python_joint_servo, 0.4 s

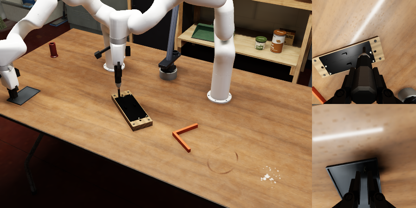R joints -19 37 -9 98 7 46 -22, 588 -592 41, 0 0 -100, -16 -99 0, 12. L joints 67 7 -14 114 3 56 -2, 362 -84 202, 3 -5 -100, -81 -59 1, 30. Camera 1548 773 1049, -71 -39 -58, -48 88 0
right.servo_j([-0.330, 0.638, -0.151, 1.716, 0.127, 0.801, -0.384])
right.gripper.move(0.012)
left.servo_j([1.176, 0.127, -0.249, 1.983, 0.048, 0.978, -0.037])
left.gripper.move(0.030)

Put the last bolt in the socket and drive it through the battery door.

left.servo_j([1.184, 0.127, -0.256, 1.986, 0.043, 0.978, -0.032])
left.gripper.move(0.000)
